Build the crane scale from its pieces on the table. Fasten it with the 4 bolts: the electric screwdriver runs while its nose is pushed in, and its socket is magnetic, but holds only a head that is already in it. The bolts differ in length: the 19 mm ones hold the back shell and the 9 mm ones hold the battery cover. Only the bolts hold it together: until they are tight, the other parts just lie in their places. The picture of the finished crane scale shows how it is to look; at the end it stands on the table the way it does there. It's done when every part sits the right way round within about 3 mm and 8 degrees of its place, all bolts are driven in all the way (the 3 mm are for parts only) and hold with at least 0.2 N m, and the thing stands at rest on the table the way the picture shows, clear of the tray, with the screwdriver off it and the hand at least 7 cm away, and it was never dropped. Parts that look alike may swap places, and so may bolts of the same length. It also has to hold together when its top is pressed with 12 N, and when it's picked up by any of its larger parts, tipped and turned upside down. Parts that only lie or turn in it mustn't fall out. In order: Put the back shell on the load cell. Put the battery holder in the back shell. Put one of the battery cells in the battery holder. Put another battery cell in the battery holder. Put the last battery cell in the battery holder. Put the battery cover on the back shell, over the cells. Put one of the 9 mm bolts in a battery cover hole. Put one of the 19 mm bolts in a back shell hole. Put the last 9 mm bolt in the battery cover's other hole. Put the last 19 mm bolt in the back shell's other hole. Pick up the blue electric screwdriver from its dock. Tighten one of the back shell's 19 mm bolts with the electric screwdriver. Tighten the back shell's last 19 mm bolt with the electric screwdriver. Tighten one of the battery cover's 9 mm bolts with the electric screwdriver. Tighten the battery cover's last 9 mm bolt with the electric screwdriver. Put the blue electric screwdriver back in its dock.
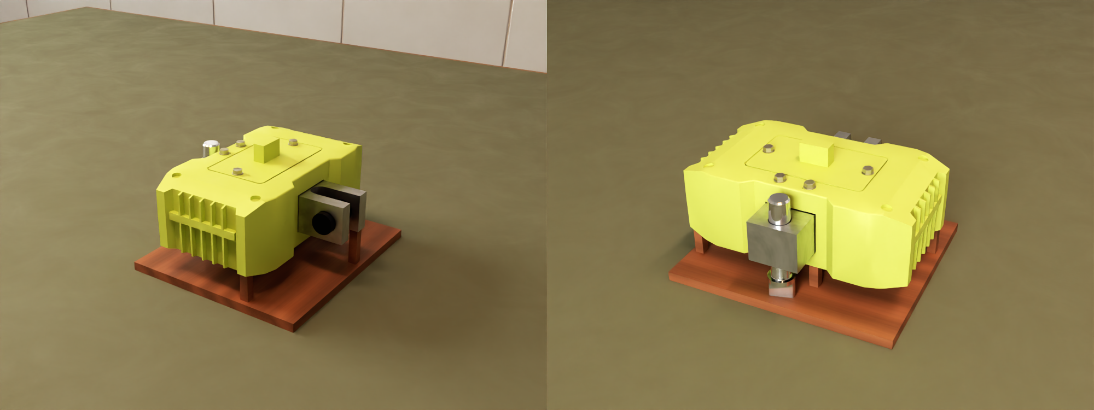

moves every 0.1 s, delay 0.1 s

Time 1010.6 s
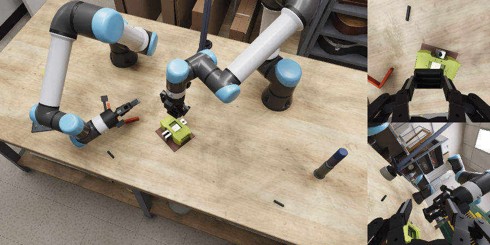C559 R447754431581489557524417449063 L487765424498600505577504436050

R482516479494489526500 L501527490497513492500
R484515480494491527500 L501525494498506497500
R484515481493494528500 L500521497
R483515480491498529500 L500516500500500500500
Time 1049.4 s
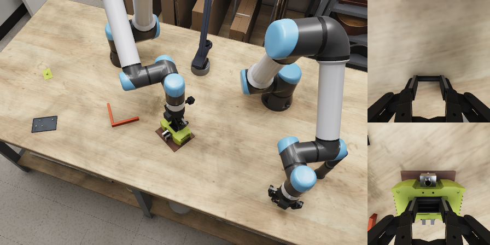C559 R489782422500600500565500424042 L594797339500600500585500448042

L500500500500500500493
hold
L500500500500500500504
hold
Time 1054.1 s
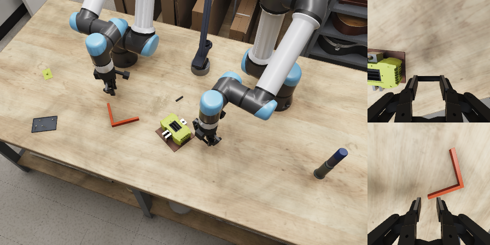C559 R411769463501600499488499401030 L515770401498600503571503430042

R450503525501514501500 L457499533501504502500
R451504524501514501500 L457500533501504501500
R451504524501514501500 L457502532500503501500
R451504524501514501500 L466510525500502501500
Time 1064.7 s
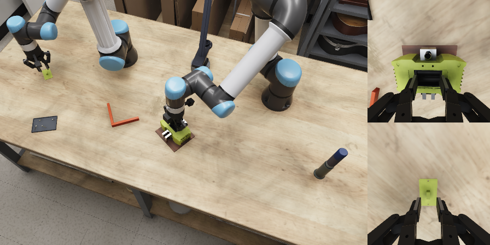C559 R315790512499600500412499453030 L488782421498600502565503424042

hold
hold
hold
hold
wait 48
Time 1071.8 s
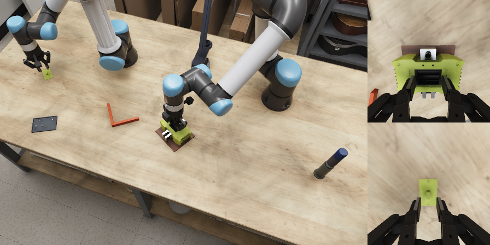C559 R315790512499600500412499453030 L488779421500600500564500423049

L500482508500517500500
L501488515500520500500
L502495524500523499500
L502502530501526499500
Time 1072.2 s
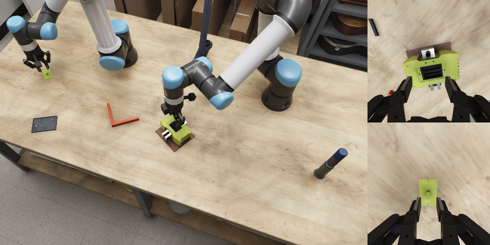C559 R315790512499600500412499453030 L488772426500600500541500409062

L502505532501527500500
L502505531500527500500
L502505531500527500500
L502506532500527500500
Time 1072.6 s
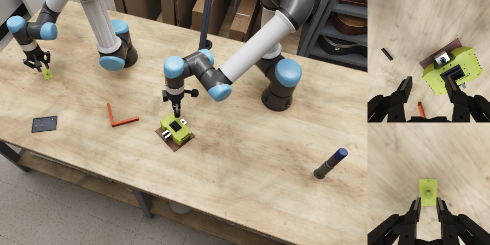C559 R315790512499600500412499453030 L489774440500600500501500400062

L501507532501527500500
L501508533501527500500
L502510533500527500500
L503512532500527500500
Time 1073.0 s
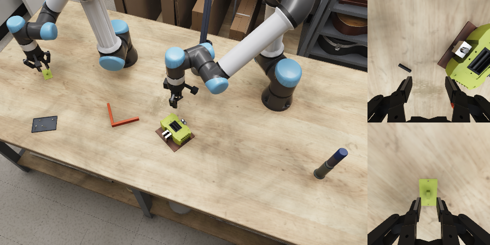C559 R315790512499600500412499453030 L490777454501600500461500408062

L502513530501527500500
L501513529501526501500
L501517524501520501500
L500521517500513500500
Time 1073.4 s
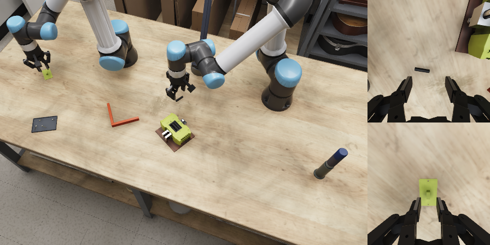C559 R315790512499600500412499453030 L491783467500600500428500430062

L500520510500507500500
R499500500 L500516504
L500509500
R500500500
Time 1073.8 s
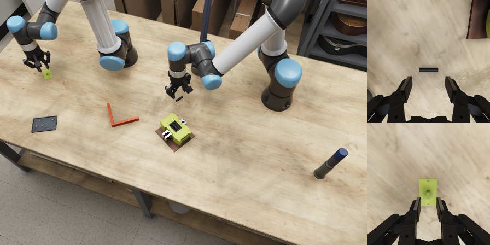C559 R315790512499600500412499453030 L491791471500600500422500437062

hold
hold
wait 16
L500499500500499500500
L500497500500496500500
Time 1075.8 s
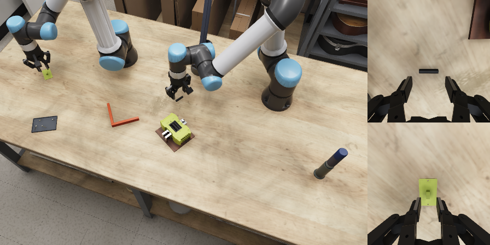C559 R315790512499600500412499453030 L491791471500600500422500437062

L500496500500490500500
L500497500500482500500
L499498500500477500500
L499499500500473500500
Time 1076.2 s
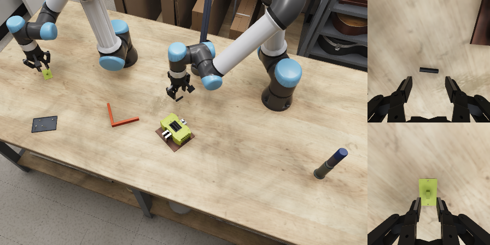C559 R315790512499600500412499453030 L491790471500600500436500423062

L500499500500472500500
L500499500500471500500
L500499499500472500500
L500500500500472500500
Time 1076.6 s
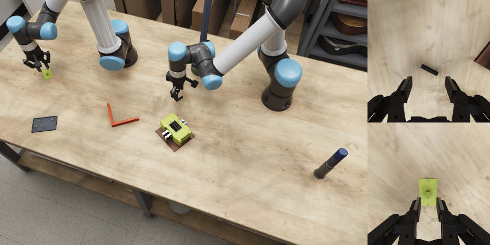C559 R315790512499600500412499453030 L491789471500600500474500403062

L500499500500471500500
L500499500500472500500
L500499500500472500500
L500500500500471500500
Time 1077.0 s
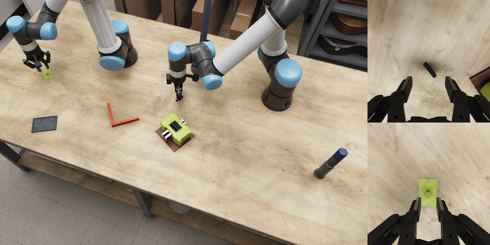C559 R315790512499600500412499453030 L491789470500600500517500402062

L500500500500472500500
L500500500500472500500
L500499500500471500500
L500499500500471500500
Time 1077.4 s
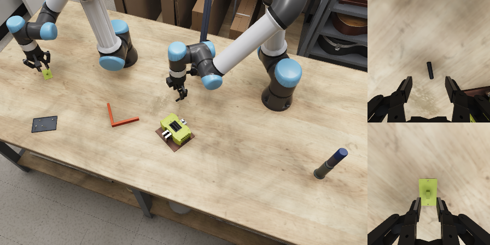C559 R315790512499600500412499453030 L491789470500600500558500418062

L500499500500472500500
L500500500500472500500
L500500500500471500500
L500500500500471500500
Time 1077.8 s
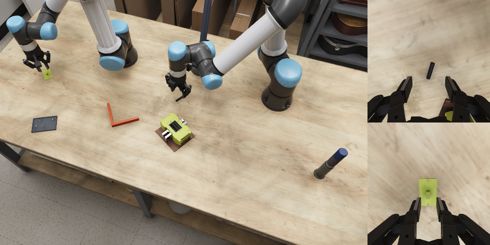C559 R315790512499600500412499453030 L491789470500600500587500450062

L500499500500472500500
L500499500500472500500
L500500500500471500500
L500500500500471500500
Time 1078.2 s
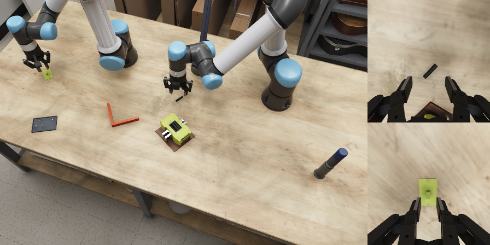C559 R315790512499600500412499453030 L491789470500600500600500492062

L500499500500472500500
L500499500500472500500
L500500500500472500500
L500500500500473500500
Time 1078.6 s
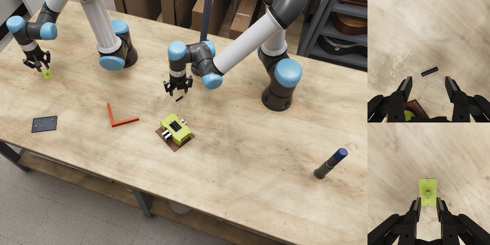C559 R315790512499600500412499453030 L491788470500600500594500535062

L500500500500477500500
L500500499500484500500
L500503499500490500500
L501509500
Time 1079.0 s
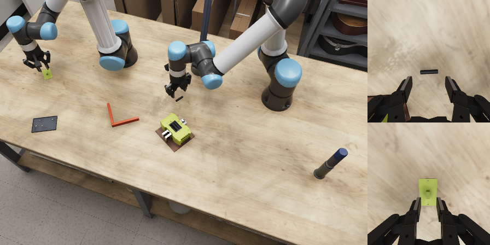C559 R315790512499600500412499453030 L491788470500600500579500561062

L501510501
L500505500
hold
hold
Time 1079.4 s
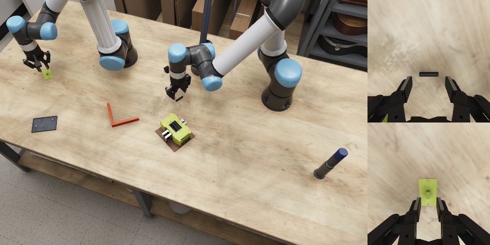C559 R315790512499600500412499453030 L491791470500600500578500563062

hold
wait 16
L500502500500500500491
L500507501
L500512501
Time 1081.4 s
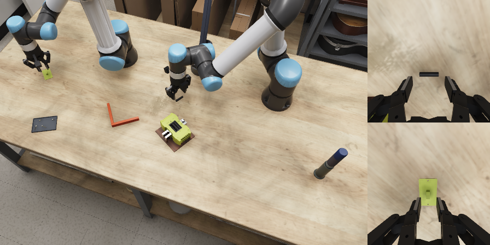C559 R315790512499600500412499453030 L491793470500600500578500563053

L500513500
L500511500
L499506500
L500502500500500500484
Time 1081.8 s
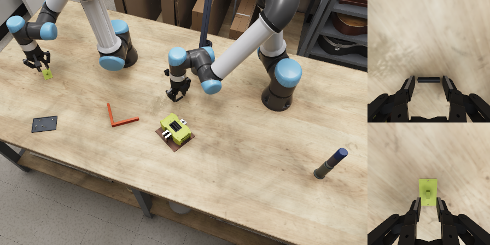C559 R315790512499600500412499453030 L491797470500600500578500563053

L500500500
hold
hold
hold
L500500500500500500493
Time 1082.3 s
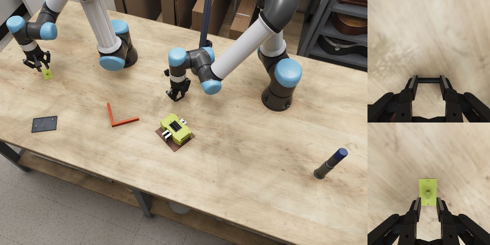C559 R315790512499600500412499453030 L491797470500600500578500563042

hold
L500500500500500500504
hold
hold
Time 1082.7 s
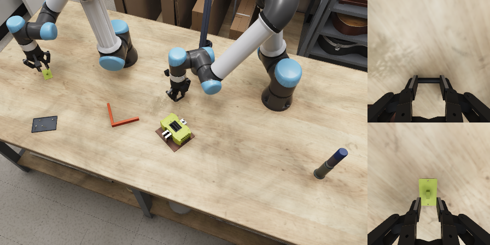C559 R315790512499600500412499453030 L491797470500600500578500563042

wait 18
L500494500
L500486500500501500500
L500477499500508500500
L500471497500517501500
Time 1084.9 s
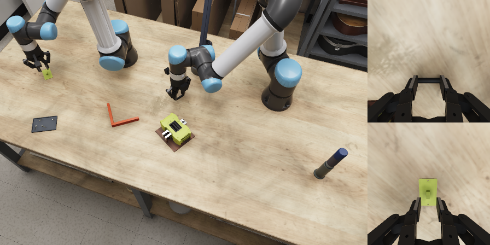C559 R315790512499600500412499453030 L491792470500600500581500559042

L498472487500523501500
L497479475500526500500
L497483468501528500500
L498485466500529501500
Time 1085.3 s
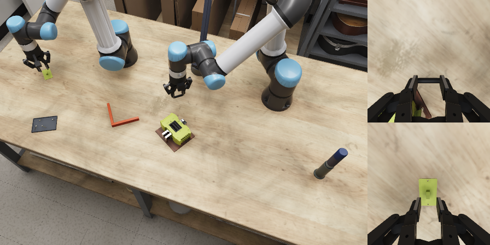C559 R315790512499600500412499453030 L490781461498600501597502524042

L498487464500530501500
L497488464500529501500
L497490464500528500500
L497491464499529501500
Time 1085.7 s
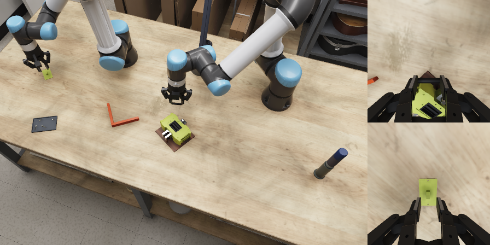C559 R315790512499600500412499453030 L489776446497600502598504480042

L498492464499529501500
L497491463499529501500
L497493464500528501500
L497496465500527501500
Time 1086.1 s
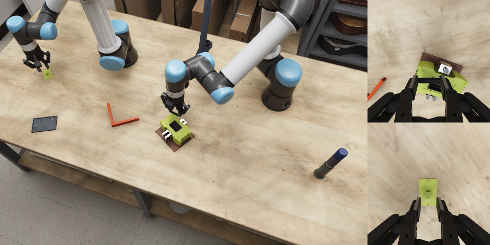C559 R315790512499600500412499453030 L487773430496600503580505441042

L497504471500521501500
L498512479499513500500
L499516488499506500500
L500516497
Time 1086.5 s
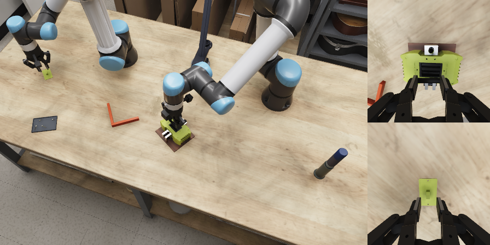C559 R315790512499600500412499453030 L487777420497600504565505424042

L501510500
hold
hold
hold
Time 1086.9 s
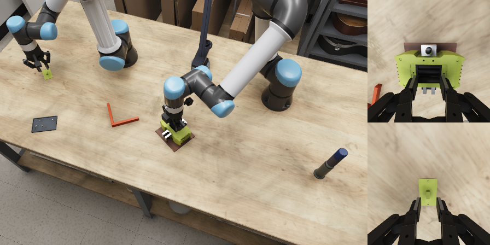C559 R315790512499600500412499453030 L487779420497600504565505424042

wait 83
L499501500
L498502500
L498503499
L499504499
L500504500
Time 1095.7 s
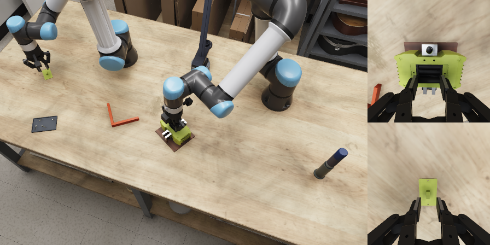C559 R315790512499600500412499453030 L486780420497600504565505424042

L501503500
L501502499
L501502499
L500502500
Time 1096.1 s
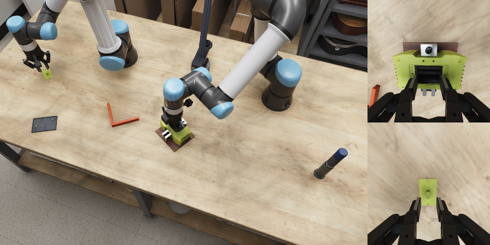C559 R315790512499600500412499453030 L486781420497600504565505424042

hold
L500501500499500499500
L500502500497500498500
L500502501497500497500
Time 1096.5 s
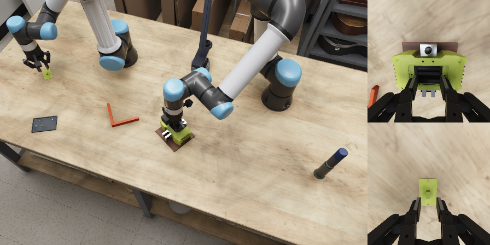C559 R315790512499600500412499453030 L486782420498600503565504424042

L500501501498501498500
hold
hold
hold
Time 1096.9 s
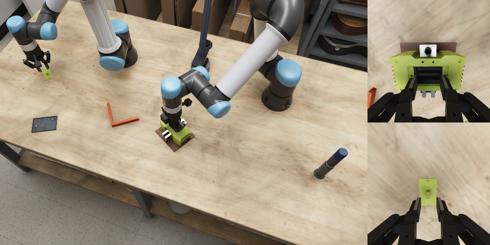C559 R315790512499600500412499453030 L486782420500600500565500424042

hold
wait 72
L500501500500500500514
L500501500500500500507
L500500500
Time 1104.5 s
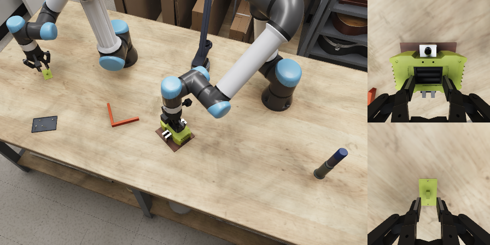C559 R315790512499600500412499453030 L486782420500600500565500424056

L499495500
L499488500500500500506
L501478500
L504472499
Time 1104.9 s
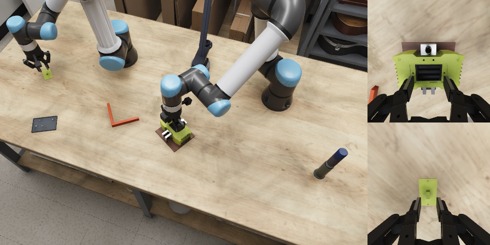C559 R315790512499600500412499453030 L486777420500600500565500424062

L515473495
L530479491
L541483488
L546483486
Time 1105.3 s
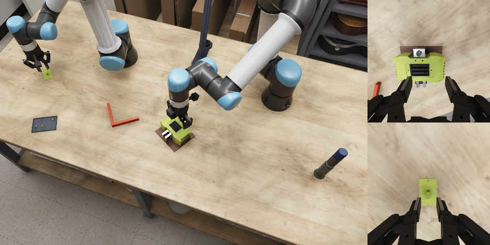C559 R315790512499600500412499453030 L498767416500600500565500424062

L548484485
L548486484
L549486484
L548485485
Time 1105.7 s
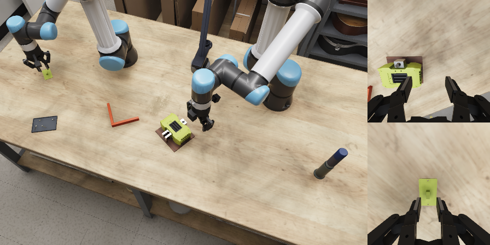C559 R315790512499600500412499453030 L519761410499600500565501424062

L549484486
L549485485
L549486485
L548487485
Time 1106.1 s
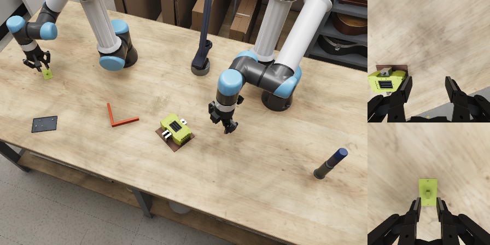C559 R315790512499600500412499453030 L540754403499600500565501424062

L548487485
L549486485
L548487485
L548488484
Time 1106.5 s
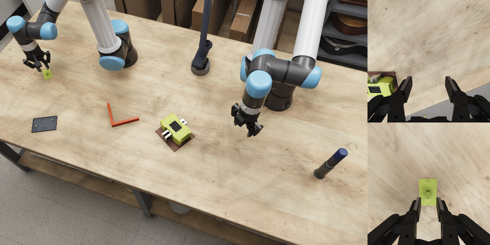C559 R315790512499600500412499453030 L560748397499600500565501424062

L551488484
L551488486
L551489486
L551491485
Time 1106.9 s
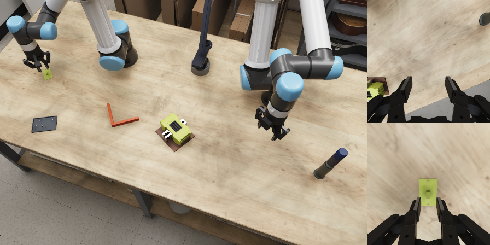C559 R315790512499600500412499453030 L582743390499600500565500424062

L551492484
L550491484
L550492484
L551492483
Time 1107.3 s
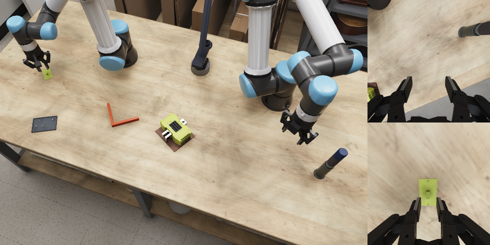C559 R315790512499600500412499453030 L604740384499600500565500424062

L553493482
L553494482
L552494483
L551494484
